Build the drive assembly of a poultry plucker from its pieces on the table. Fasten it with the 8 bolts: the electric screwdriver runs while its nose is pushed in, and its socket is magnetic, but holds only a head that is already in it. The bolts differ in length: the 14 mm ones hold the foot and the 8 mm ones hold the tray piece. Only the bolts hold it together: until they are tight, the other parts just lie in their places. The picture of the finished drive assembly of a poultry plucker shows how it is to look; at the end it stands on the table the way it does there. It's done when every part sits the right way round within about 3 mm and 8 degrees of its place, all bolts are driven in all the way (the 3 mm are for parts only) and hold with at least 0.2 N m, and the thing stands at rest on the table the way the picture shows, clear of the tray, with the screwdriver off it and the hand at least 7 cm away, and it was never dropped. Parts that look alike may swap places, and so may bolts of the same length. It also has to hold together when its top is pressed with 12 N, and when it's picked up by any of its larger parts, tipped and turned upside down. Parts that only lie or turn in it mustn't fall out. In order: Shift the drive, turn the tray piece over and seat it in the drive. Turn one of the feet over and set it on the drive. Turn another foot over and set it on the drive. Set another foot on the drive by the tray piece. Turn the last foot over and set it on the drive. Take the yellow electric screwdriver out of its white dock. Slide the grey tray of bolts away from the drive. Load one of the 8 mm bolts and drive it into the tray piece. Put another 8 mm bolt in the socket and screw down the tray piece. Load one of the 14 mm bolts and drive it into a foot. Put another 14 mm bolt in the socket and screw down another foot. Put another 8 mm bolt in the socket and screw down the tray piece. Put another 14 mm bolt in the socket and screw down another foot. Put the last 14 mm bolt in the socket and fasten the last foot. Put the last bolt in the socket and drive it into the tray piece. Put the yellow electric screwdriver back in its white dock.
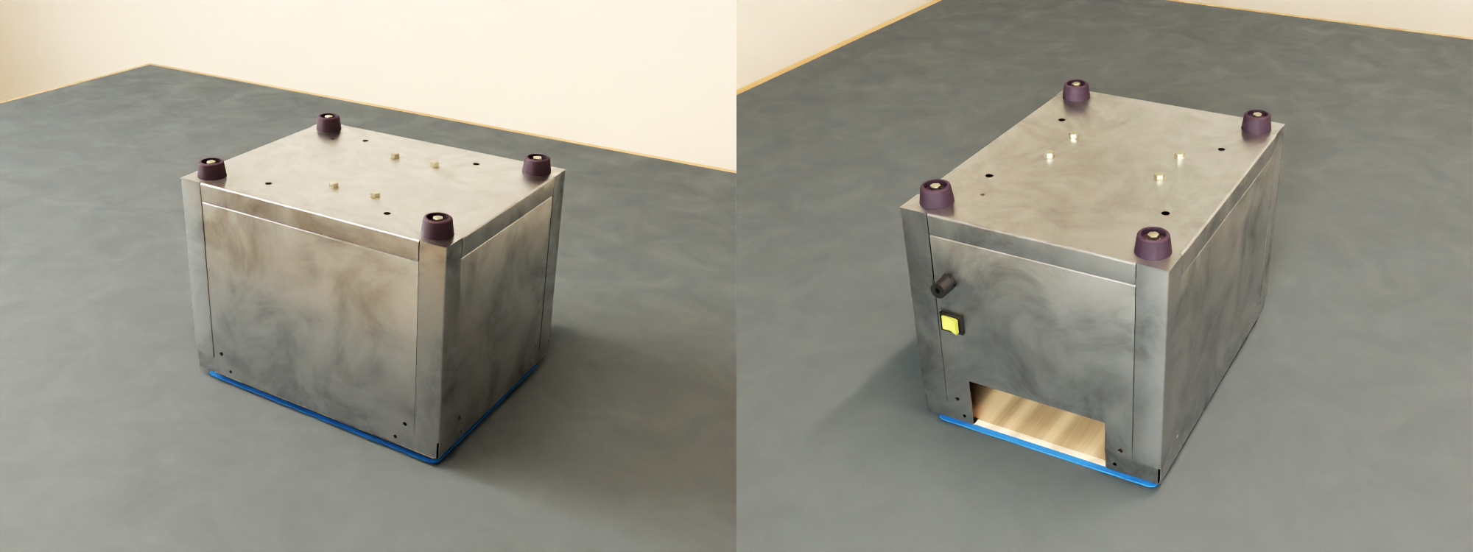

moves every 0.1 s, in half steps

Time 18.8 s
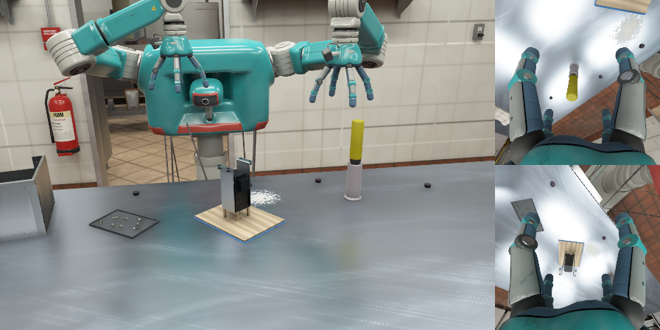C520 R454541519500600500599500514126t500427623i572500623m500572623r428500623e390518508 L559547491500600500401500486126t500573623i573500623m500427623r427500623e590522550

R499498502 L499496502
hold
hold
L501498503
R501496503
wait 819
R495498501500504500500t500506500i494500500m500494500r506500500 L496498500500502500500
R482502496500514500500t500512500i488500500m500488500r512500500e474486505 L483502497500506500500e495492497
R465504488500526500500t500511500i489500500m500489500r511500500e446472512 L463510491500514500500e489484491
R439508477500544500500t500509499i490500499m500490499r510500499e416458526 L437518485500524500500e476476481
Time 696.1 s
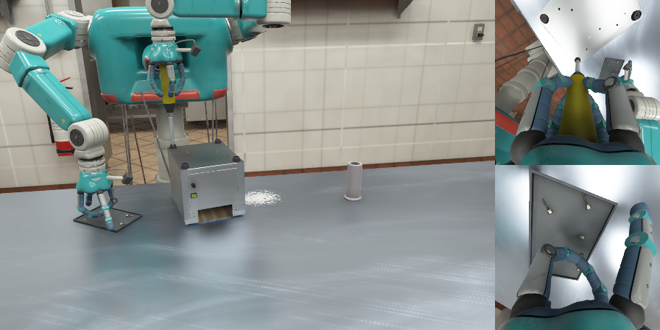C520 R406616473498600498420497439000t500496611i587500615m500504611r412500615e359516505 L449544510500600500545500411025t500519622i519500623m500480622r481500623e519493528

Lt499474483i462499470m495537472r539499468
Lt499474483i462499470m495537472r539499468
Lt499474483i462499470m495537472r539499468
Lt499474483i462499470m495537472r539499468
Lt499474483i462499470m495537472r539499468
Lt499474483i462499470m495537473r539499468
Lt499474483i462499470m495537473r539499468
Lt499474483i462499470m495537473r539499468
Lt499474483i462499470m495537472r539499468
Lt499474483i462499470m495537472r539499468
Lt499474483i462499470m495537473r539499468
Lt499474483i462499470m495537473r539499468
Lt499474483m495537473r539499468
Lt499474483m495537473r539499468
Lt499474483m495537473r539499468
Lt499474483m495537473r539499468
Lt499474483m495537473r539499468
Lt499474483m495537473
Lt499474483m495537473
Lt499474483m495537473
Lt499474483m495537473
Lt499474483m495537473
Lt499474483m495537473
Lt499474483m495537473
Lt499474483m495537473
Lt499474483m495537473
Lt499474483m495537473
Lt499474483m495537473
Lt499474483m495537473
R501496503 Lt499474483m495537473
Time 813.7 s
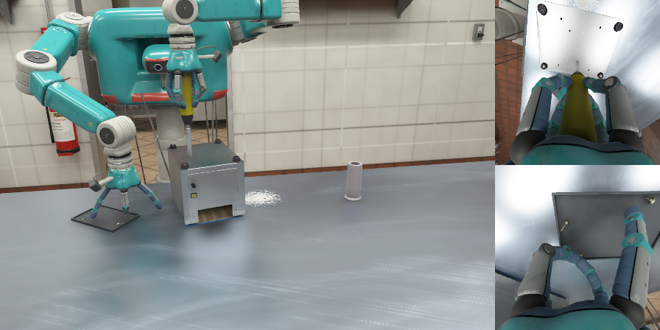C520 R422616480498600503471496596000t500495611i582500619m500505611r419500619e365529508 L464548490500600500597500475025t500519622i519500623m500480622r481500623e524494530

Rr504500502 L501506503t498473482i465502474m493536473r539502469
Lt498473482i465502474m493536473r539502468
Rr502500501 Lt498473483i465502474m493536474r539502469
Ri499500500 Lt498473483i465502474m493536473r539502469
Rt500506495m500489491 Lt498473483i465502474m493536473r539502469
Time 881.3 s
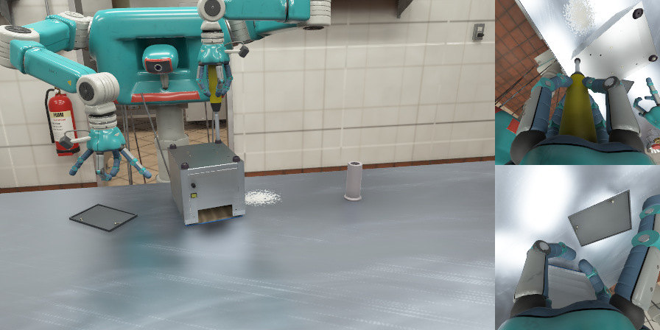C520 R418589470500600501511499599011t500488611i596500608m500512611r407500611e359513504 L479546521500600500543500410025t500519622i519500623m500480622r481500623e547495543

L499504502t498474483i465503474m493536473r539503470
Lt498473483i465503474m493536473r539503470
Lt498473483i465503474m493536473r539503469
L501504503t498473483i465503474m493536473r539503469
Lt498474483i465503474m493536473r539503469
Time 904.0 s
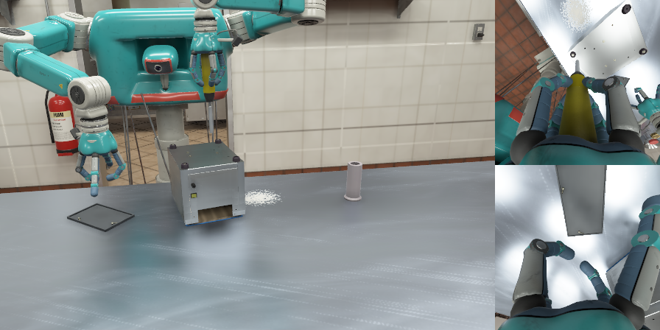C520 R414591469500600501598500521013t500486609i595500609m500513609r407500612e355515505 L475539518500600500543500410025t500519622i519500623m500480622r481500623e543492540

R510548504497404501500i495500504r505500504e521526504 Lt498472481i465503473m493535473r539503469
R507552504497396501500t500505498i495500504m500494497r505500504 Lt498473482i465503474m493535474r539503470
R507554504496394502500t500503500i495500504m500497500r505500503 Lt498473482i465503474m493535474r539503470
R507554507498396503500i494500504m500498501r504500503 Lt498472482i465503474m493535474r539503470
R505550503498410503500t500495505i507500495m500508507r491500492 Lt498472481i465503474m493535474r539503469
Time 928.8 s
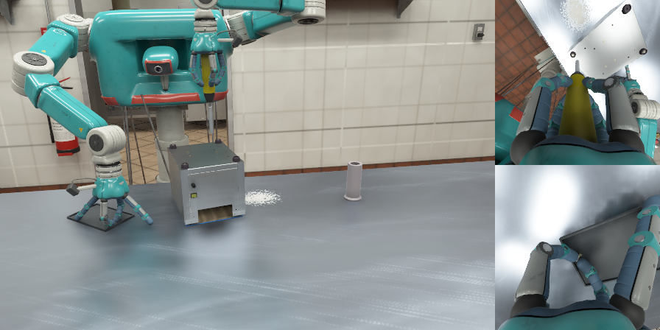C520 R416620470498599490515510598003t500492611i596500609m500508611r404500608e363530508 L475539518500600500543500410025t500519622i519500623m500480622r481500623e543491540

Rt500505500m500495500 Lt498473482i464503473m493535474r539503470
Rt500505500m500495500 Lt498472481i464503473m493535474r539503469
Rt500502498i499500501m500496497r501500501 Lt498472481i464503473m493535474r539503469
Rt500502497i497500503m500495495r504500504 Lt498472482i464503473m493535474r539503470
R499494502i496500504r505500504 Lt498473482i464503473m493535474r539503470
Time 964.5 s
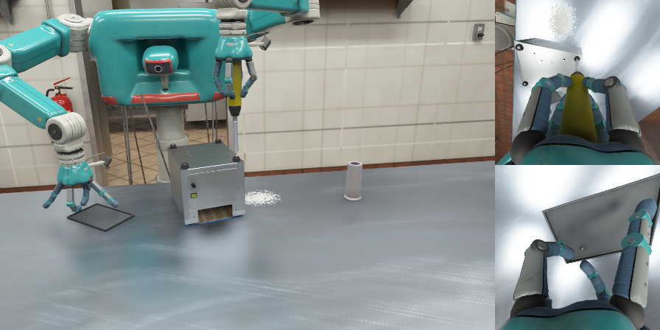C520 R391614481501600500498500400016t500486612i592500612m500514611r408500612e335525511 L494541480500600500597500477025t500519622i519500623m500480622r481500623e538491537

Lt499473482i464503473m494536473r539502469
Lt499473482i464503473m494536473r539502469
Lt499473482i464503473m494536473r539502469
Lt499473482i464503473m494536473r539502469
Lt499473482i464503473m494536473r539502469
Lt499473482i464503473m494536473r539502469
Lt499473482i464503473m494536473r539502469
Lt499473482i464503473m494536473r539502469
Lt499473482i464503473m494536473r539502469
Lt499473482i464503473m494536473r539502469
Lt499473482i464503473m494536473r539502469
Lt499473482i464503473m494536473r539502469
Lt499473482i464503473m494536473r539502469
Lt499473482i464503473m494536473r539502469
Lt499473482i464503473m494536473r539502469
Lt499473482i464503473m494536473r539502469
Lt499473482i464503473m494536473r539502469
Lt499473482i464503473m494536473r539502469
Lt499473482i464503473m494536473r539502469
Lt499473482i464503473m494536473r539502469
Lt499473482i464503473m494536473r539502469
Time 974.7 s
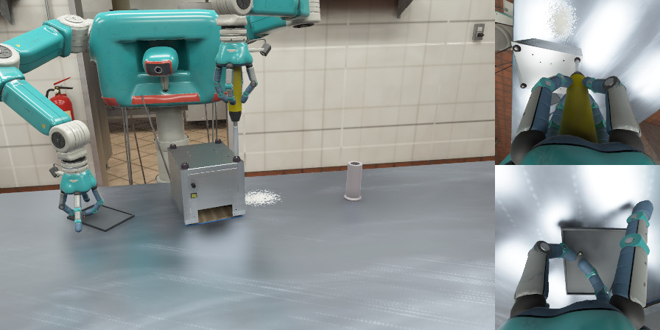C520 R393618479500600501596500527008t500490611i590500614m500511611r404500608e341525509 L494544480500600500597500477025t500519622i519500623m500480622r481500623e539493537

R500508500 Lt499473482i464503473m494536472r539502469
R500504500 Lt499473482i464503473m494536472r539502469
R499502502t500505500i506500495m500495500 Lt499473482i464503473m494536472r539502469
R499500502 Lt499473482i464503473m494536472r539502469
R499500502m500495500 Lt499473483i464503473m494536473r539502470
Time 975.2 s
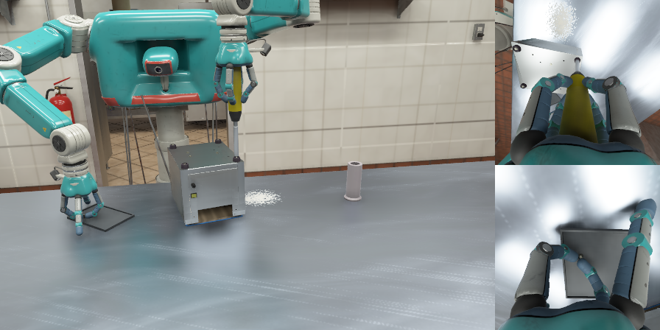C520 R394620478500600501596500527002t500493611i593500611m500508611r404500608e342526509 L494544481500600500597500477025t500519622i519500623m500480622r481500623e539493537

Rt500504500m500495500 Lt499473483i464503473m494536473r539502470
Rt500502499m500497498r501500501 Lt499473482i464503473m494536472r539502469
Rt500503497i499500501m500496496r503500503 Lt499473482i464503473m494536472r539502469
R499496502i497500502r505500504 Lt499473482i464503473m494536472r539502469
R499486502i497500503m500495496r505500504 Lt499473482i464503473m494536472r539502469
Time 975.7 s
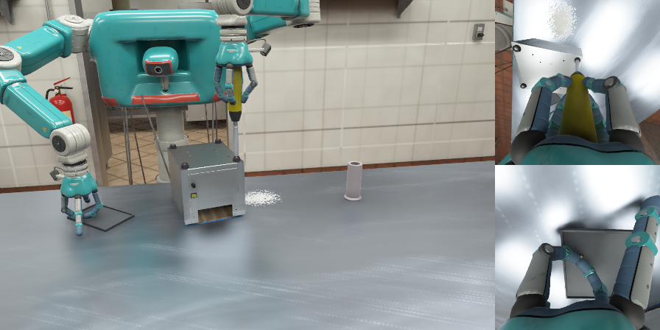C520 R393620478500600501596500527000t500495610i594500610m500506610r406500610e342526509 L494544480500600500597500477025t500519622i519500623m500480622r481500623e539493537

R499476502t500503498i497500503m500494496 Lt499473482i464503473m494536472r539502469
R501472503t500504497i495500504m500493495r505500504e497478498 Lt499473482i464503473m494536472r539502469
R502478501i496500503m500492495r505500504 Lt499473482i464503473m494536472r539502469
R502488501t500505496m500492494r506500504 Lt499473482i464503473m494536472r539502469
Rt500506496i499500500m500491493r503500502 Lt499473482i464503473m494536472r539502469
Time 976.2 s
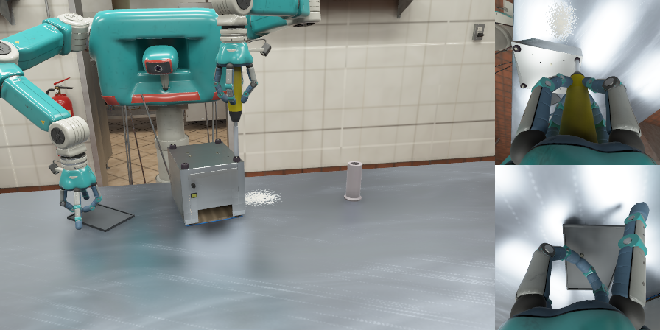C520 R393616478500600501596500527000t500495610i588500616m500506611r412500615e341523508 L494544480500600500597500477025t500519622i519500623m500480622r481500623e539493537

Rm500490492r503500502 Lt499473483i464503473m494536473r539502470
Rt500507495i501500500m500489492r504500502 Lt499473483i464503473m494536473r539502470
Rt500507494i501500499m500488491 Lt499473482i464503473m494536472r539502469
Ri501500499m500488490r504500502 Lt499473482i464503473m494536472r539502469
Rt500508494i499500500r505500502 Lt499473482i464503473m494536472r539502469
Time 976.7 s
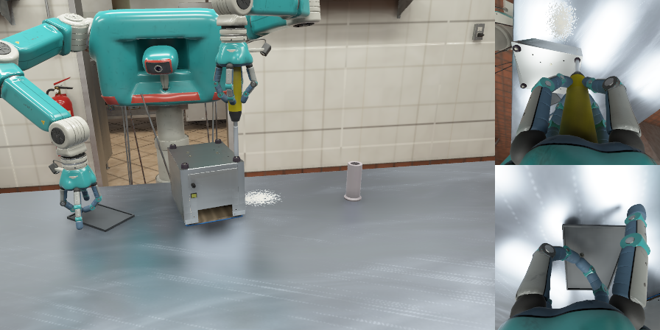C520 R394615478500600501596500527000t500495611i585500617m500506611r419500619e341523508 L494544480500600500597500477025t500519622i519500623m500480622r481500623e539493537

Ri496500502r505500503 Lt499473482i464503473m494536472r539502469
Ri495500503r505500502 Lt499473482i464503473m494536472r539502469
Ri494500503 Lt499473482i464503473m494536472r539502469
Rr502500501 Lt499473482i464503473m494536472r539502469
Lt499473482i464503473m494536472r539502469
Ri497500501 Lt499473482i464503473m494536472r539502469
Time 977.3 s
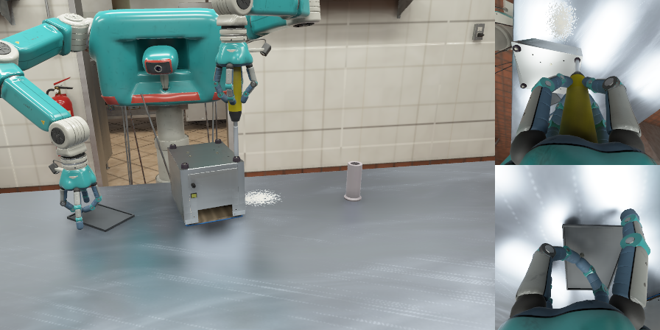C520 R394615478500600501596500527000t500495611i577500621m500506611r424500622e341523508 L494544481500600500597500477025t500519622i519500623m500480622r481500623e539493537

Ri497500501 Lt499473482i464503473m494536472r539502469
Lt499473482i464503473m494536472r539502469
Lt499473482i464503473m494536472r539502469
Lt499473482i464503473m494536472r539502469
Lt499473482i464503473m494536472r539502469
Lt499473482i464503473m494536472r539502469
Lt499473482i464503473m494536472r539502469
Lt499473482i464503473m494536472r539502469
Lt499473482i464503473m494536472r539502469
Lt499473482i464503473m494536472r539502469
Lt499473482i464503473m494536472r539502469
Lt499473482i464503473m494536472r539502469
Lt499473482i464503473m494536472r539502469
Lt499473482i464503473m494536472r539502469
Lt499473482i464503473m494536472r539502469
Lt499473482i464503473m494536472r539502469
Lt499473482i464503473m494536472r539502469
Lt499473482i464503473m494536472r539502469
Lt499473482i464503473m494536472r539502469
Lt499473482i464503473m494536472r539502469
Lt499473482i464503473m494536472r539502469
Lt499473482i464503473m494536472r539502469
Lt499473482i464503473m494536472r539502469
Lt499473482i464503473m494536472r539502469
Lt499473482i464503473m494536472r539502469
Lt499473482i464503473m494536472r539502469
Lt499473482i464503473m494536472r539502469
Lt499473482i464503473m494536472r539502469
Lt499473482i464503473m494536472r539502469
Lt499473482i464503473m494536472r539502469
Lt499473482i464503473m494536472r539502469
Lt499473482i464503473m494536472r539502469
Lt499473482i464503473m494536472r539502469
Lt499473482i464503473m494536472r539502469
Lt499473482i464503473m494536472r539502469
Lt499473482i464503473m494536472r539502469
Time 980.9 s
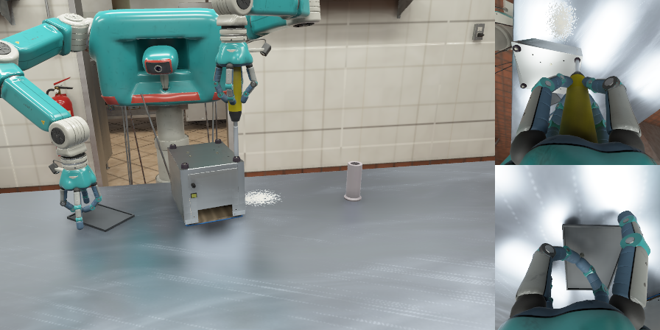C520 R394615478500600501596500527000t500495611i575500622m500506611r424500622e341523508 L494544481500600500597500477025t500519622i519500623m500480622r481500623e539493537

Lt499473482i464503473m494536472r539502469
Lt499473482i464503473m494536472r539502469
Lt499473482i464503473m494536472r539502469
Lt499473482i464503473m494536472r539502469
Lt499473482i464503473m494536472r539502469
Lt499473482i464503473m494536472r539502469
Lt499473482i464503473m494536472r539502469
Lt499473482i464503473m494536472r539502469
Lt499473482i464503473m494536472r539502469
Lt499473482i464503473m494536472r539502469
Lt499473482i464503473m494536472r539502469
Lt499473482i464503473m494536472r539502469
Lt499473482i464503473m494536472r539502469
Lt499473482i464503473m494536472r539502469
Lt499473482i464503473m494536472r539502469
Lt499473482i464503473m494536472r539502469
Lt499473482i464503473m494536472r539502469
Lt499473482i464503473m494536472r539502469
Lt499473482i464503473m494536472r539502469
Lt499473482i464503473m494536472r539502469
Lt499473482i464503473m494536472r539502469
Lt499473482i464503473m494536472r539502469
Lt499473482i464503473m494536472r539502469
Lt499473482i464503473m494536472r539502469
R499494502 Lt499473482i464503473m494536472r539502469
R502488501499502497500 L499502502t499473482i464503473m494536472r539502469
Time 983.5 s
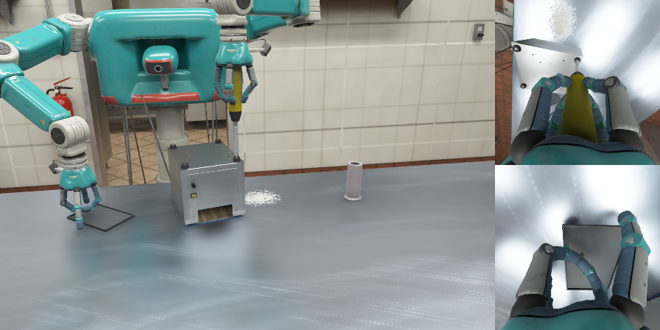C520 R393615479500600501596500527000t500495611i575500622m500506611r424500622e341522508 L494544480500600500597500477025t500519622i519500623m500480622r481500623e539493537

R504480500501506494500 L499506502t499473482i464503473m494536472r539502469
R510470504505516484500 L499508502t499473483i464503473m494536472r539502469
R514464504507528476500 L500510500t499474483i464503473m494536472r539502469
R519462507511536467500 Lt499473483i464503473m494536472r539502469
R524460510514540462500 Lt499473482i464503473m494536472r540502468
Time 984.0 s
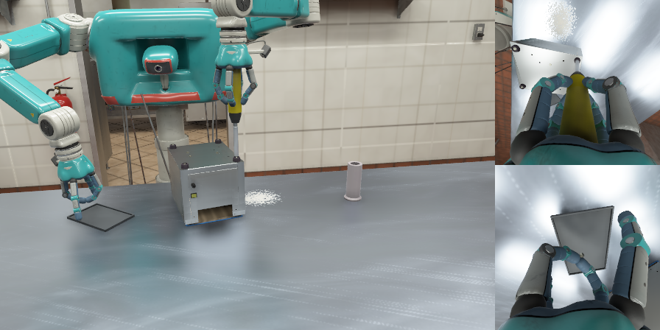C520 R397608479518598504598482508000t500495611i575500622m500506611r424500622e333521511 L494545480500600500597500477025t500519622i519500623m500480622r481500623e539494537

R524462510517540461500 L501506503t499473482i464503473m494536472r540502468
R527462509521540461500 Lt499474483i464503473m494536472r539502469
R527462509524540461500 Lt499474483i464503473m494536472r539502470
R526462511528538461500e466516521 Lt499473483i464503474m494536473r539502470
R526464511530536462500 Lt499473482i464503473m494536472r539502469
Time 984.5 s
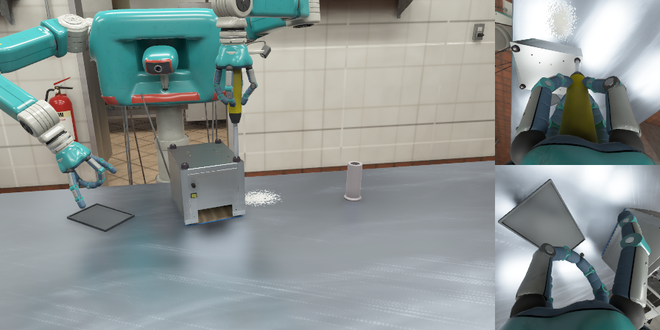C520 R405598482554584510581452466000t500495611i575500622m500506611r424500622e322525516 L494545480500600500597500477025t500519622i519500623m500480622r481500623e539494537

R527464509532534463500 Lt499473483i464503473m494536473r539502469
R529468511535532463500 Lt499474483i464503473m494536472r539502469
R530474512539530463500 L501506503t499473483i464503473m494536473r539502469
R536482515541526464500t500507494 Lt499473482i464503473m494536472r539502469
R537488516542524462500 Lt499473483i464503474m494536473r539502470
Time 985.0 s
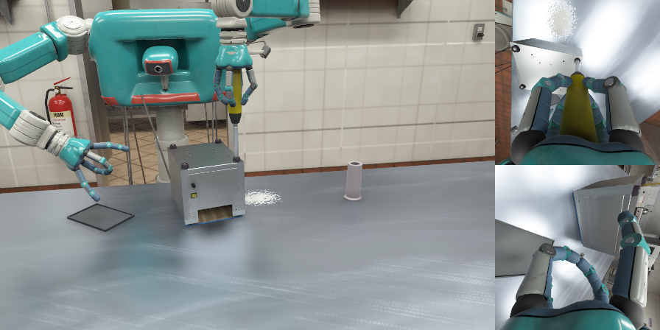C520 R414590485582556513547448429000t500495611i575500622m500506611r424500622e319536523 L494545481500600500597500477025t500519622i519500623m500480622r481500623e539494537

R540490515544522463500 L500506500t499474483i464503474m494536473r539502470
R543490517545518464500 Lt499473482i464503473m494536472r539502469
R543490514544514466500e531574530 L499506502t499473482i464503473m494536472r540502468
R538492514542512469500e535578538 Lt499473483i464503474m494536473r539502469
R529494511531508477500e533564534 L499506502t499474483i464503473m494536472r539502469
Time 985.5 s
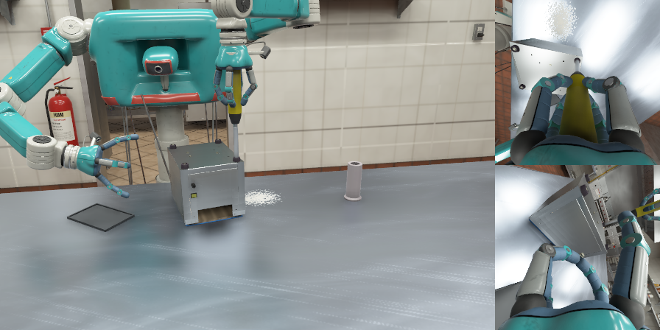C520 R425588489597520515520472406000t500495611i575500622m500506611r425500622e325555531 L494546480500600500597500477025t500519622i519500623m500480622r481500623e539494537

R519494507519504484500 Lt499474483i464503473m494536472r539502469
R510496504510502492500e513522513 Lt499474483i464503473m494536473r539502469
Lt499473482i464503473m494536472r539502469
L501506503t499473482i464503473m494536472r539502469
Lt499474483i464503473m494536473r539502469
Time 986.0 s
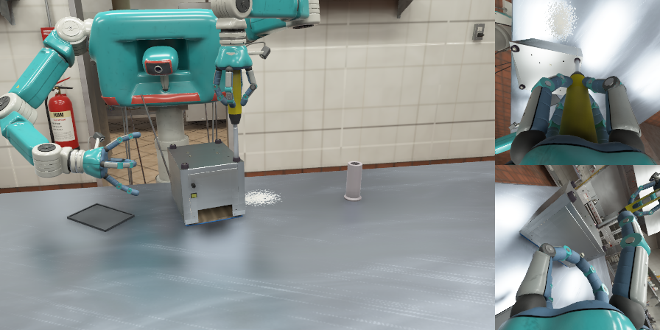C520 R428587490598511514516480403000t500495611i575500622m500506611r425500622e329561534 L494546481500600500597500477025t500519622i519500623m500480622r481500623e539494537

Lt499474483i464503473m494536472r539502469
Lt499473483i464503474m494536473r539502470
Lt499473482i464503473m494536472r539502469
Lt499473483i464503473m494536473r539502469
Lt499474483i464503473m494536473r539502469
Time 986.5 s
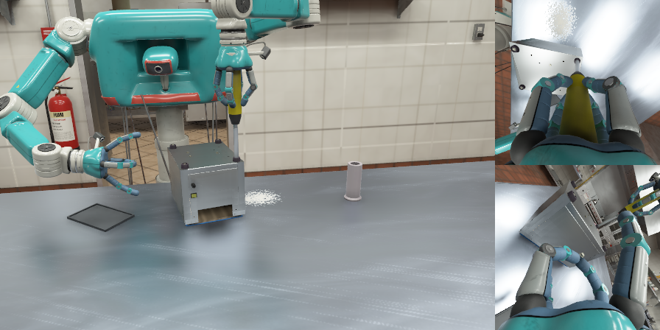C520 R428587490598512514516479404000t500495611i575500622m500506611r425500622e329561534 L494546481500600500597500477025t500519622i519500623m500480622r481500623e539494537

L500506500t499474483i464503473m494536473r539502469
Lt499473482i464503473m494536472r539502469
L499506502t499473482i464503473m494536472r539502468
L501506503t499473483i464503474m494536473r539502469
Lt499474483i464503473m494536473r539502469
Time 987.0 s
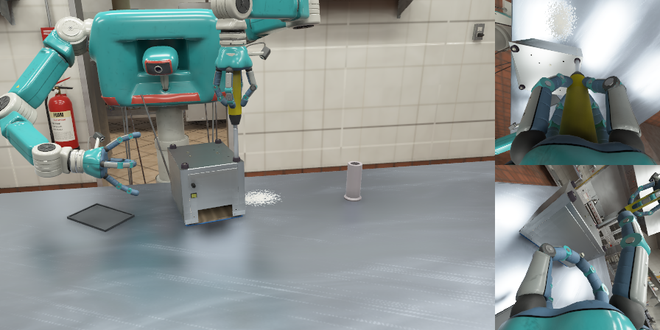C520 R428587490598512514516479404000t500495611i575500622m500506611r425500622e329561534 L494546480500600500597500477025t500519622i519500623m500480622r481500623e539494537

Lt499474483i464503473m494536473r539502470
Lt499473483i464503473m494536473r539502470
Lt499473483i464503473m494536473r539502470
Lt499473483i464503473m494536473r539502470
Lt499474483i464503473m494536473r539502470
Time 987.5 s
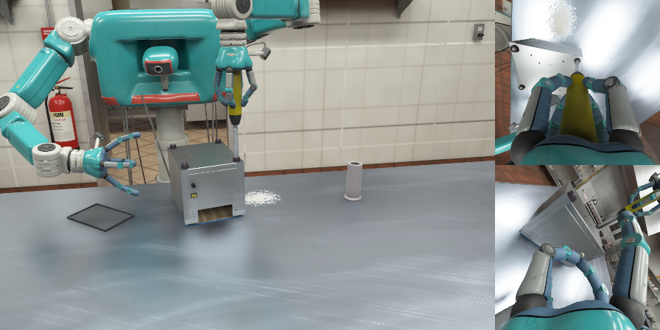C520 R428587490598512514516479404000t500495611i575500622m500506611r425500622e329561534 L494546481500600500597500477025t500519622i519500623m500480622r481500623e539494537

Lt499474483i464503473m494536473r539502470
Lt499473483i464503474m494536473r539502470
Lt499473483i464503474m494536473r539502470
Lt499473483i464503474m494536473r539502470
Lt499474483i464503473m494536473r539502470
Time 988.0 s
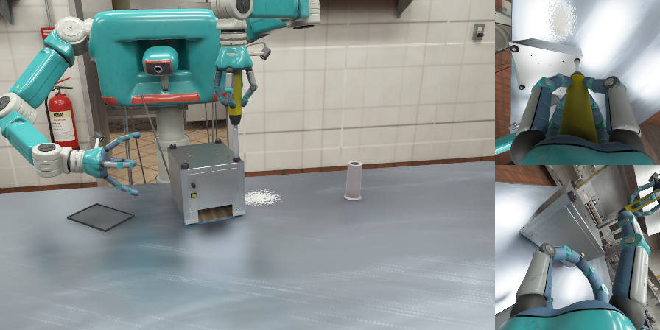C520 R428587490598512514516479404000t500495611i575500622m500506611r425500622e329561534 L494546481500600500597500477025t500519622i519500623m500480622r481500623e539494537

Lt499474483i464503473m494536473r539502470
L501502503t499473483i464503474m494536473r539502470
L499494502t499473483i464503474m494536473r539502470
L499484502t499473483i464503473m494536473r539502470
L495476501t499473483i464503473m494536473r539502470
